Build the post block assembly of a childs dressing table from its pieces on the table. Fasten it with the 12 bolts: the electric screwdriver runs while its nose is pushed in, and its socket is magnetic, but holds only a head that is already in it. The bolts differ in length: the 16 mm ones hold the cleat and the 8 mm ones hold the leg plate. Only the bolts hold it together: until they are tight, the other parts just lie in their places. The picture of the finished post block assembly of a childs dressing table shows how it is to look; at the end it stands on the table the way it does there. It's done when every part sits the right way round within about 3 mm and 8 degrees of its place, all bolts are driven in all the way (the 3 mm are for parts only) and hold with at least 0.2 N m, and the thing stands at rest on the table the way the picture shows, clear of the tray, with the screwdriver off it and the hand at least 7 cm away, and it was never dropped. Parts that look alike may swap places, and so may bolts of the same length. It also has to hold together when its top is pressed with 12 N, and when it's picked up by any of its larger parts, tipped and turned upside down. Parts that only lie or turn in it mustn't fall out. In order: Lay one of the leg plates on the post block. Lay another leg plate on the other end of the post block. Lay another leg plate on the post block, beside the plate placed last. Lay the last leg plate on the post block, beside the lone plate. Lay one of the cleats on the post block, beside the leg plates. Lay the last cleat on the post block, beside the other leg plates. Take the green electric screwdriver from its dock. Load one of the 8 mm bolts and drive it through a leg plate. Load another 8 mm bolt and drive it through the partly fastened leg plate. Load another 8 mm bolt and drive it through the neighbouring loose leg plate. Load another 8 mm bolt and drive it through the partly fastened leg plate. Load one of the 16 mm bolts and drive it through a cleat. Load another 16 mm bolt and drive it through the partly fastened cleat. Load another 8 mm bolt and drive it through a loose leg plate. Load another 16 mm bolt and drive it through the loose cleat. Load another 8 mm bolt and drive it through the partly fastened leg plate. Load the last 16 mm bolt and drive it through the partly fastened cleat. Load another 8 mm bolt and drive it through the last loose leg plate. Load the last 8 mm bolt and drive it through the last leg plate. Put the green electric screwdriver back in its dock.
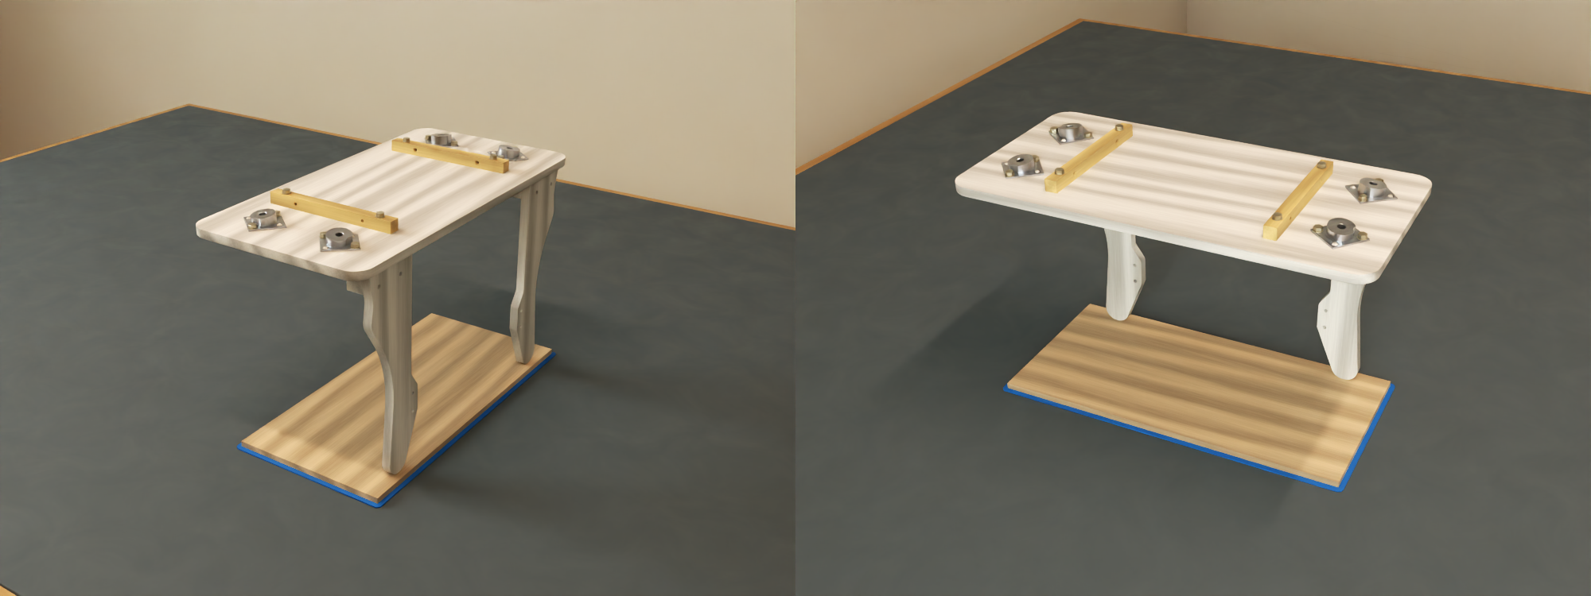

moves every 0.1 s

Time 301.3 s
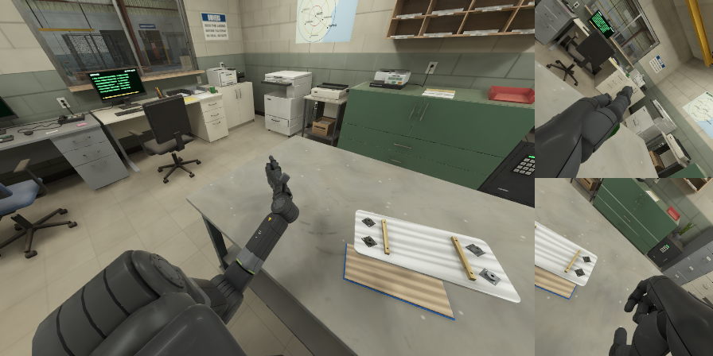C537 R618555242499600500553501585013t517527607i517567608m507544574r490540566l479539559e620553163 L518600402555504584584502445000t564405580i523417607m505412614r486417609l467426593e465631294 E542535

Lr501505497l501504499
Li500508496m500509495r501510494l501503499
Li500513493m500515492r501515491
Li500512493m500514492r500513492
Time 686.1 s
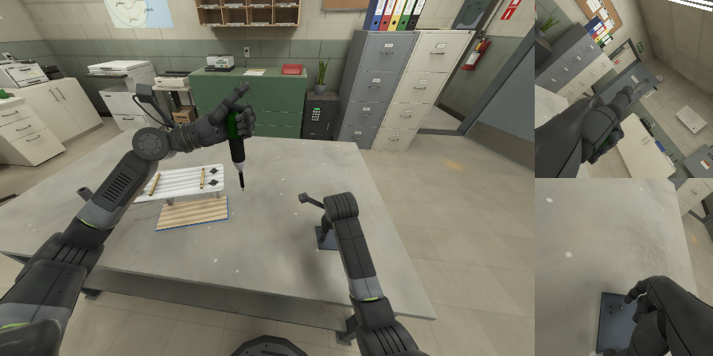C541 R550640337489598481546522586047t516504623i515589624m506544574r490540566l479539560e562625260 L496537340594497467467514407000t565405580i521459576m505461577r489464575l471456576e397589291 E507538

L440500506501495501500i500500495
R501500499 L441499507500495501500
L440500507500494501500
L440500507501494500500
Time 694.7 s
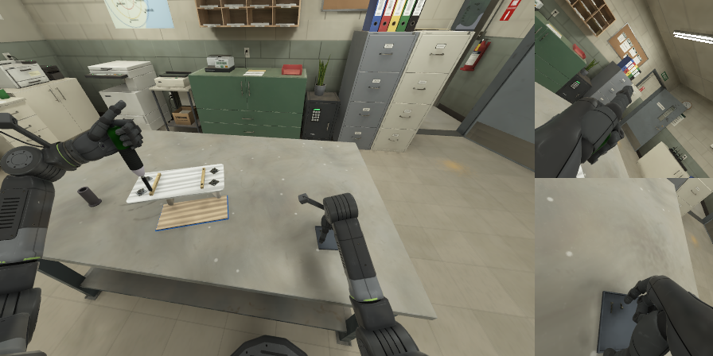C541 R550641337489598482546521586047t516504623i515589624m506544574r490540566l479539560e562626261 L421549351600499493493515401000t565405580i521460576m505461576r489465575l471456576e383596267 E507538

R501507500
R500509499e510501498 L501504500
R500509499
R502507498e511500498 L501504501
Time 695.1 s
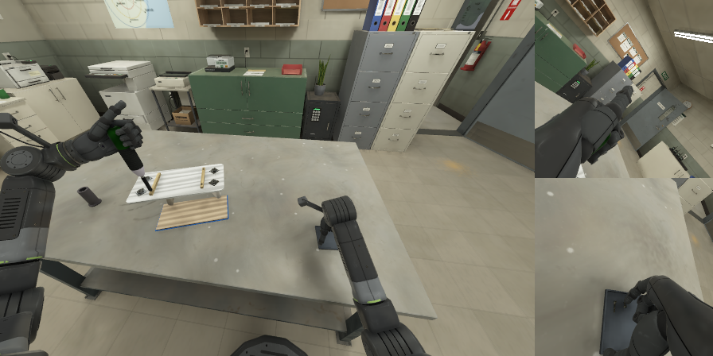C541 R550644337489598482546521586047t516504623i515589624m506544574r490540566l479539560e565626260 L421549351600500493493515401000t565405580i521460576m505461576r489465575l471456576e383596267 E507538

R501504497e511499497 L501504501
R501501495e512499497
R500499493e510500497
R501500492e510500496 L501504501
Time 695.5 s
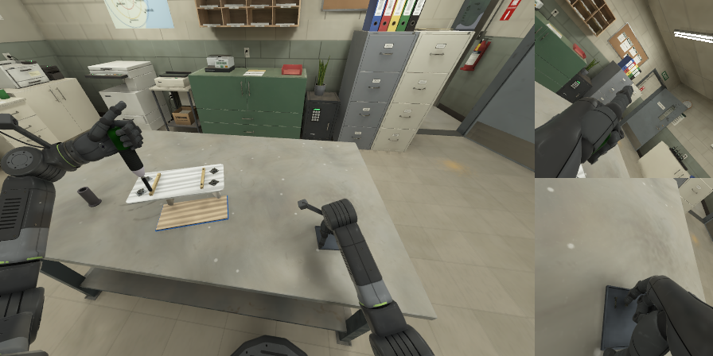C541 R550645335489598482546521586047t516504623i515589624m506544574r490540566l479539560e570626258 L421549351600500493493516401000t565405580i521460576m505461576r489465575l471456576e383596267 E507538

R501500493e510500497
R501500495e510499498 L501504501
R501499497e510498500
R501497499e509496502 L501504501
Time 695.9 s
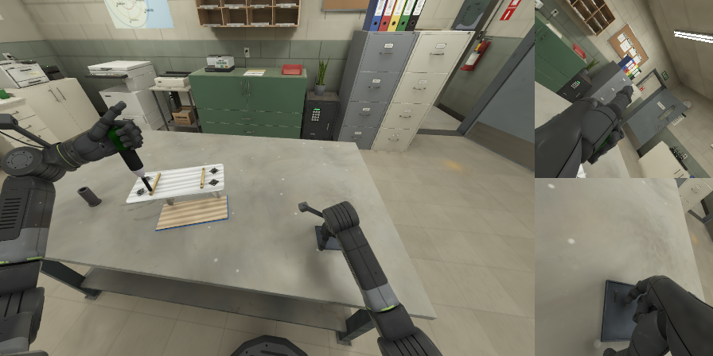C541 R550645333489598482546521586047t516504623i515589624m506544574r490540566l479539560e574626257 L421549351600500493493516401000t565405580i521460576m505461576r489465575l471456576e383596267 E507538

R500495501e510495505
R500489502e510493508
R502487502500503499500 L501505501
R504489503501508497500e501495509
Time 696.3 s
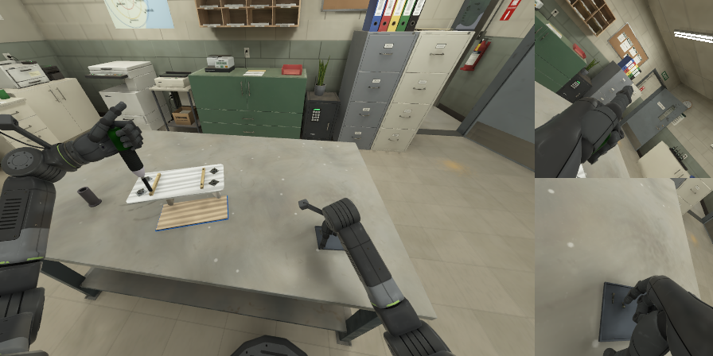C540 R550642333489598482547521586047t516504623i515589624m506544574r490540566l479539560e577623260 L421550351600500493493516401000t565405580i521460576m505461576r489465575l471456576e383597267 E507538

R505496505502515495500t500503496i500495492e498497509
R508503507504522493500t500508490i501489484
R509508509504526491500t500511485i501489486
R509511510504528490500t501511488i501490492
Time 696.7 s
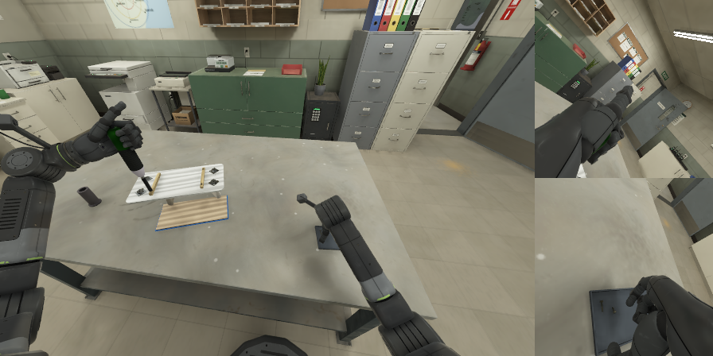C541 R552643337494599489569512571033t516513613i516578610m506544574r490540566l479539560e574622263 L420549351600500493493516401000t565405580i521460576m505461576r489465575l471456576e383597267 E507538

R508510509504526491500t501511493i501490498
R507507507504521493500t501509498i501489500
R506504505503513495500t501510499i502489500
R503502502501506497500i501495500
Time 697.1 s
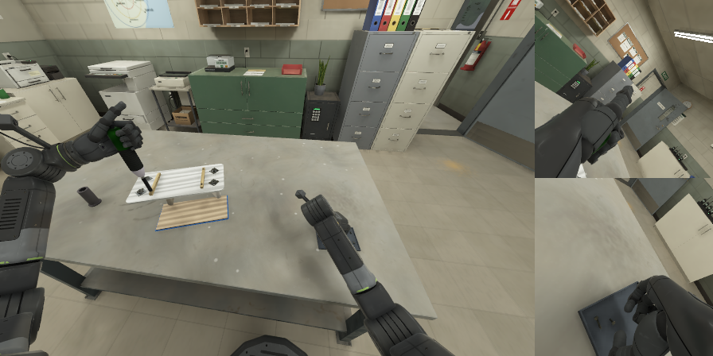C541 R555646341501600494588502548014t517525607i518565608m506544574r490540566l479539560e568622266 L421549351600500493493516401000t565405580i521460576m505461576r489465575l471456576e384597267 E507538

Rt500505500i500495500
Rt500506500
Rt500499499i501494498m500500499r500500499l500500499
Rt501506496i502489494m500500497r500500497l500500498
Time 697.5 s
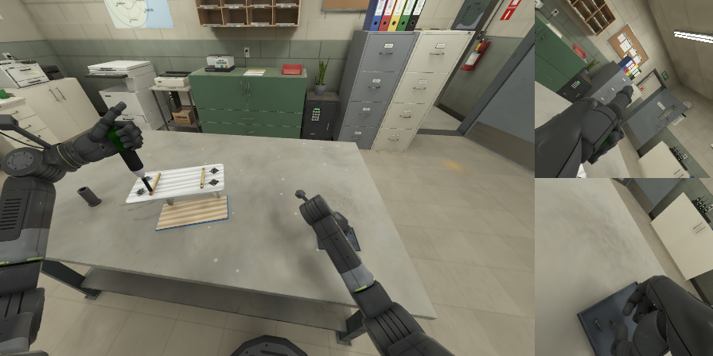C541 R555646341502600494588501547004t517532606i518559608m506544574r490540566l479539559e568622266 L421550351600500493493515401000t565405580i521460576m505461576r489465575l471456576e384597267 E507538

Rt501513493i503485491m500500497l500500497 L502504501
Rt501512494i502490494m500500497r500500497l501500497
Rt499497502i498510505m500500502r500500502l500500502
Rm500500503r500500502l500500502 L501504500
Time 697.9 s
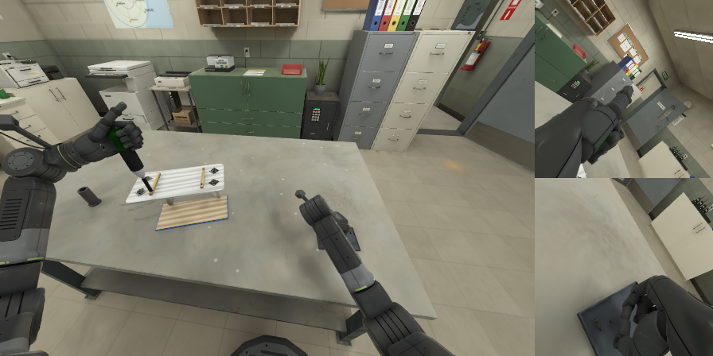C541 R555646341502600494588501547000t518539603i521552604m506544571r490540563l479539557e568622267 L421550351600500493493515401000t565405580i521460576m505461576r489465575l471456576e384597267 E507538

Rt500495503m500500503r500500502
Rt500498502r500500501l500500501
Rr500500501 L501504501
hold
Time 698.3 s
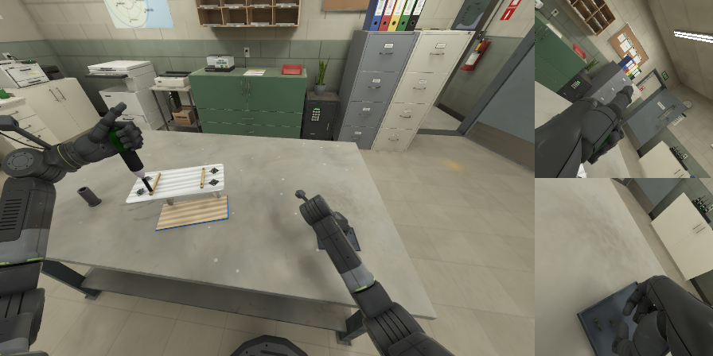C541 R555646341502600494588501547002t517534606i518560608m506544574r490540566l479539559e568622266 L421550351600500493493516401000t565405580i521460576m505461576r489465575l471456576e384597267 E507538

hold
L502504501
hold
hold
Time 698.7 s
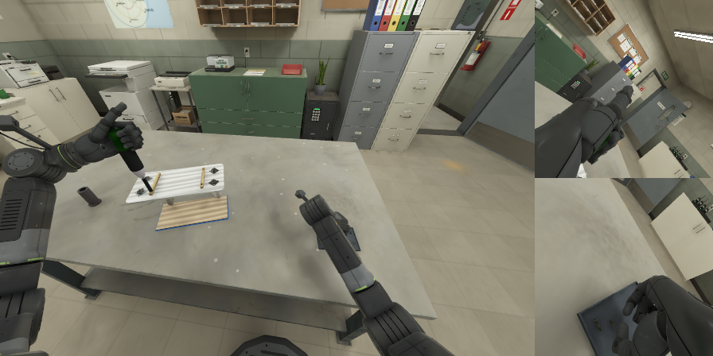C541 R555646341502600494588501547003t517534606i518560608m506544574r490540566l479539559e568622266 L421550351600500493493516401000t565405580i521459576m505461577r489464575l471456576e384597267 E507538

hold
hold
L501504501
hold
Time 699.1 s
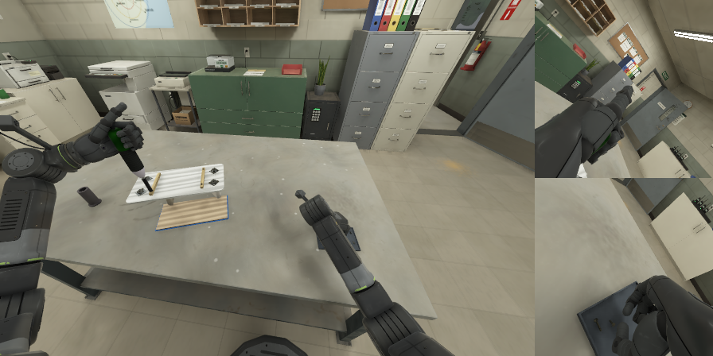C541 R555646341502600494588501547003t517534606i518560608m506544574r490540566l479539559e568622266 L421550351600500493493516401000t565405580i521460576m505461577r489464575l471456576e384597267 E507538

hold
hold
hold
hold
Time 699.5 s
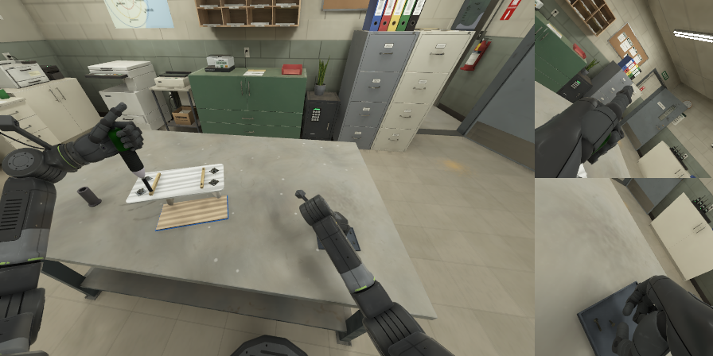C541 R555646341502600494588501547003t517534606i518560608m506544574r490540566l479539559e568622267 L421550351600500493493516401000t565405580i521460576m505461577r489464575l471456576e384597267 E507538

hold
hold
hold
hold
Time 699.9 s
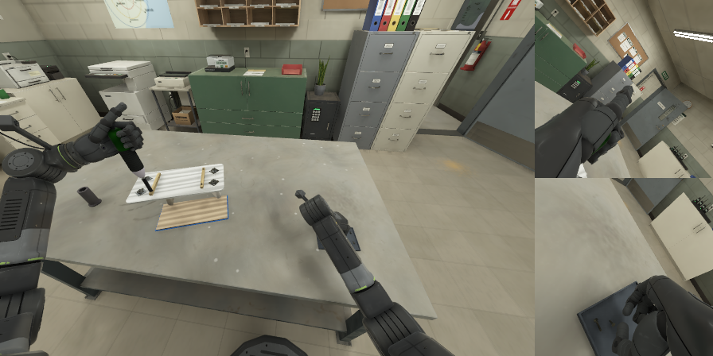C541 R555646341502600494588501547003t517534606i518560608m506544574r490540566l479539559e568622267 L421550351600500493493516401000t565405580i521460576m505461577r489464575l471456576e384597267 E507538

hold
hold
hold
hold
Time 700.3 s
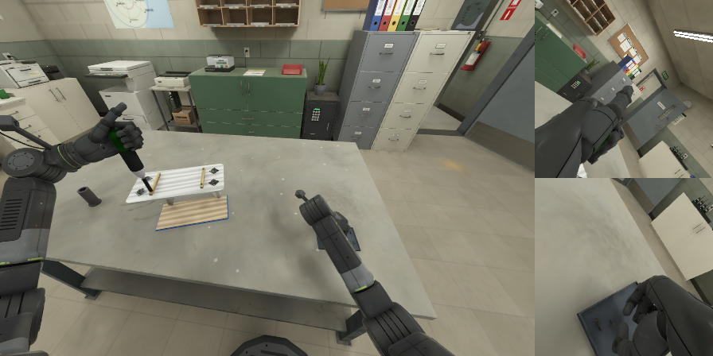C541 R555646341502600494588501547003t517534606i518560608m506544574r490540566l479539559e568622267 L421550351600500493493516401000t565405580i521460576m505461577r489464575l471456576e384597267 E507538

hold
hold
hold
hold
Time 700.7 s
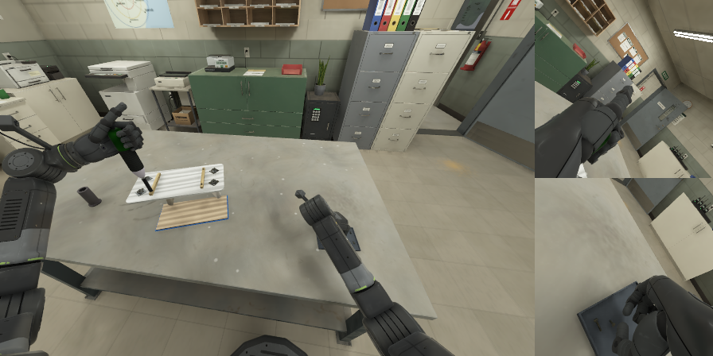C541 R555646341502600494588501547003t517534606i518560608m506544574r490540566l479539559e568622267 L421550351600500493493516401000t565405580i521460576m505461577r489464575l471456576e384597267 E507538

hold
hold
hold
hold
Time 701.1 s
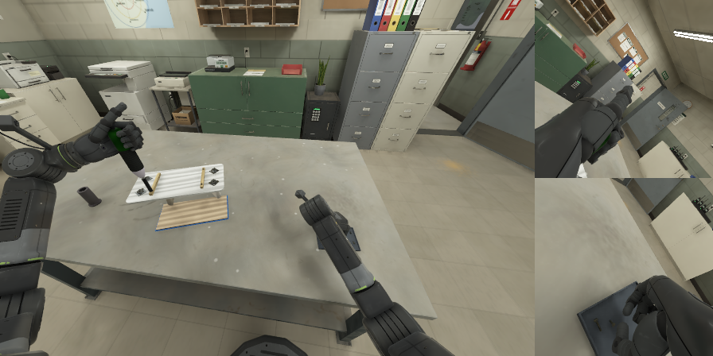C541 R555646341502600494588501547003t517534606i518560608m506544574r490540566l479539559e568622267 L421550351600500493493516401000t565405580i521460576m505461577r489464575l471456576e384597267 E507538

R501501501 L501503501
R501504502 L500500501
R500507503 L499498501
R500511503 L498496501
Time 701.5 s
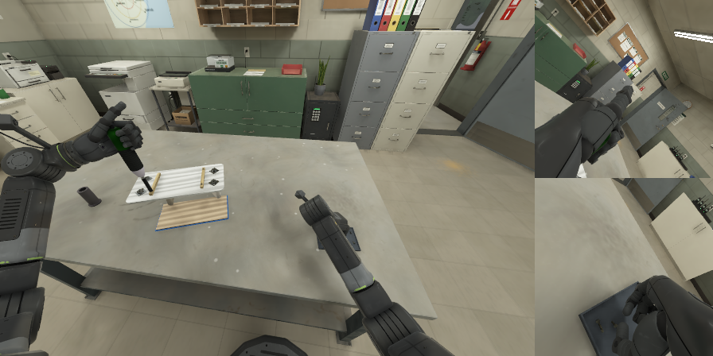C541 R555648341502600494588501547003t517534606i518560608m506544574r490540566l479539559e567622266 L420549351600500493493515401000t565405580i521460576m505461577r489464575l471456576e384596267 E507538

R500512502 L498495501
R500511501 L499495500
R500508500 L500494499
R501505499 L500491498
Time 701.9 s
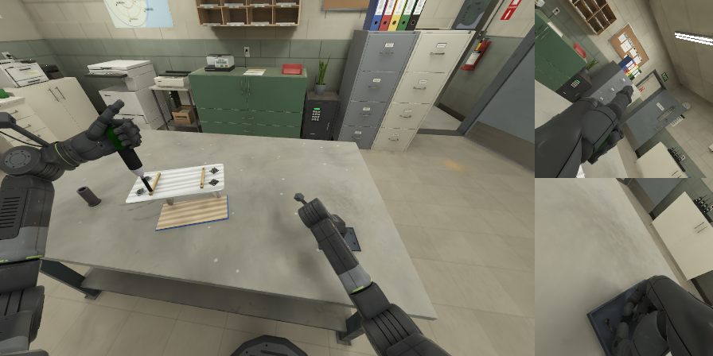C541 R555652342502600494588501547003t517534606i518560608m506544574r490540566l479539559e567622265 L420548352600498493493514401000t565405580i521460576m505461577r489464575l471456576e384596267 E507538

L501487498
L502483498
L502481499
L501479499
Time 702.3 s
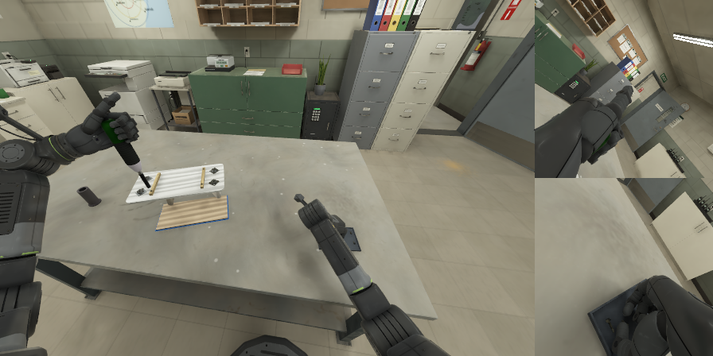C541 R555653342502600494588501547002t517534606i518560607m506544574r490540566l479539559e567622265 L420543352600498493494515401000t565405580i521460576m505461577r489464575l471456576e383594269 E507538

Ri500501501 L501482499
hold
hold
hold
hold
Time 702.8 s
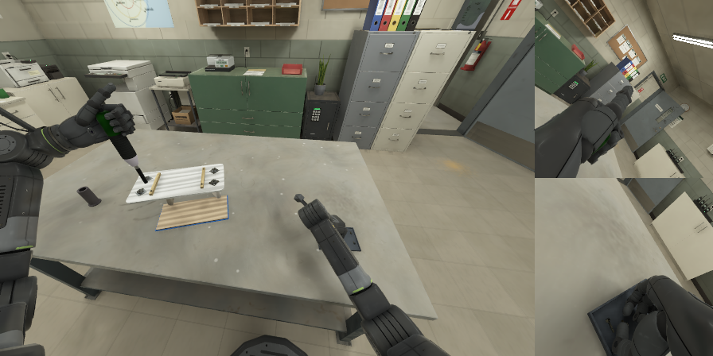C541 R555653342502600494588501547002t517534606i519560607m506544574r490540566l479539559e567622265 L420539352600497493494515401000t565405580i521460576m505461577r489464575l471456576e382591270 E507538

Ri499501502
Ri499500501
R501501500t500503499i500498499m500500499r500500499l500500499
Rt501504498i501497498m500500497r500500497l500500497
Rt501504499i501497499m500500497l501500497
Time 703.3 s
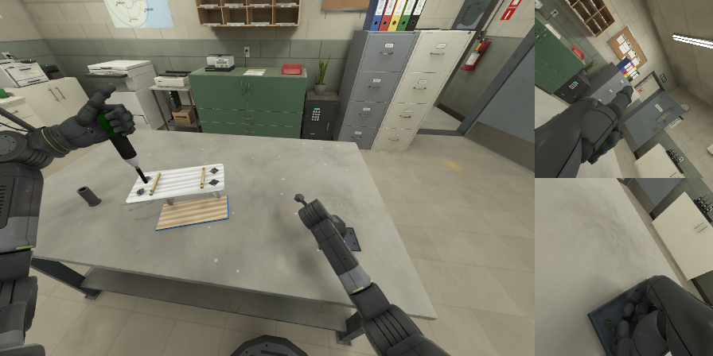C541 R555653342502600494588501547000t518537605i519557606m506544572r490540564l479539557e567622265 L420539352600497493494515401000t565405580i521460576m505461577r489464575l471456576e382591270 E507538

R500500499t500503499m500500497r500500497l501501497
Ri500498500m500500497r500500497l501501497
Rm500500497r500500497
Rt500501500i500498500m500500497r500500497l500500498
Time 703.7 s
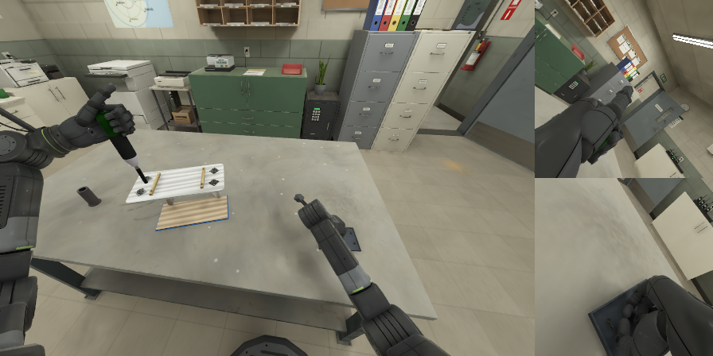C541 R555653342502600494588501547000t518539604i519555606m506544568r490540560l479540554e567622265 L420539352600497493494515401000t565405580i521460576m505461577r489464575l471456576e382591270 E507538

R501501499t500502500m500500497r500501497l500500498
Ri500498500m500500497
Rt500502500m500500497r500501498l500501499
Rm500501498l500501499
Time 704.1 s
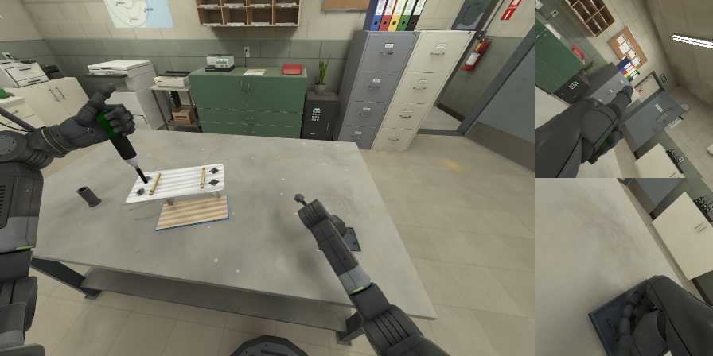C541 R555653342502600494588501547000t518540605i519554605m506544564r490541557l479540552e567622265 L420539352600497493494515401000t565405580i521460576m505461577r489464575l471456576e382591270 E507538

Rm500501498r499501499
Rt500502499i500498500l500501499
Rr500501499
Rt500503499r500501499
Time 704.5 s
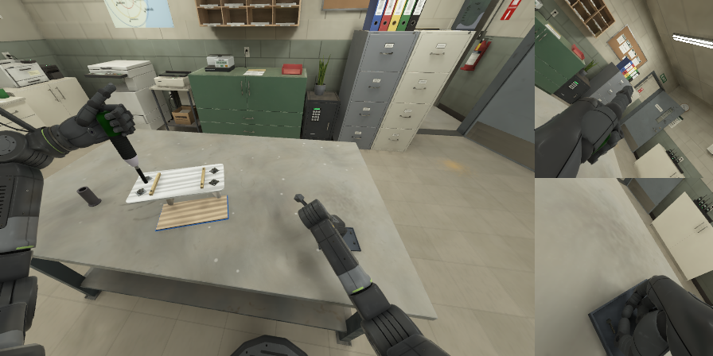C541 R555653342502600494588501547000t518540605i519554606m506545563r490542557l478541551e567622265 L420539352600497493494515401000t565405580i521460576m505461577r489464575l471456576e382591270 E507538

Rr500501499
hold
hold
hold
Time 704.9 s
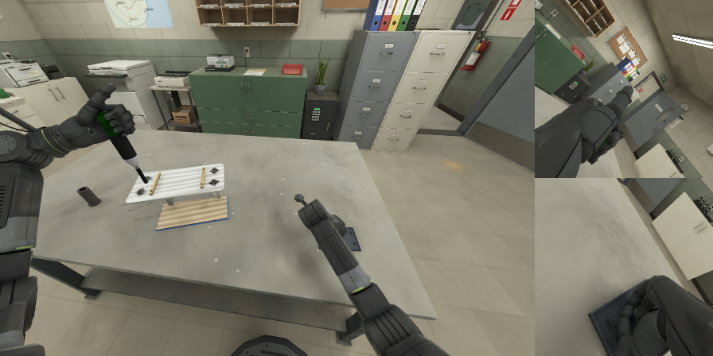C541 R555653342502600494588501547000t518540605i519554606m506545563r490543556l478542551e567622265 L420539352600497493494515401000t565405580i521460576m505461577r489464575l471456576e382591270 E507538

hold
hold
hold
Re464509488
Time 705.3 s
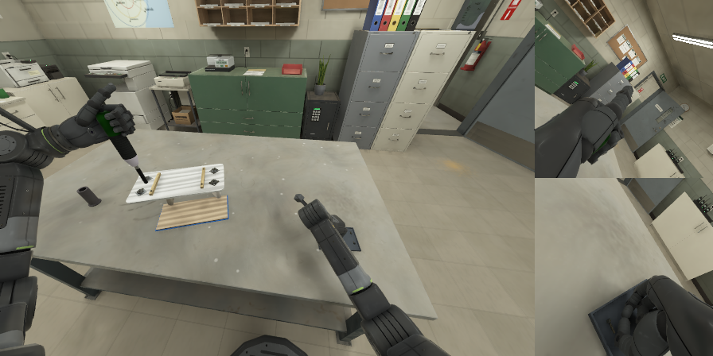C541 R555653342502600494588500547000t518540605i519554606m506545563r490543556l478542551e567622265 L420539352600497493494515401000t565405580i521460576m505461577r489464575l471456576e382591270 E507538

hold
R500501497t500502499i500498500m500500501l500500501 L501498498
R501499498t500501499i500499500m500500502r500500501
R501498499t500501500r500499502l500499502
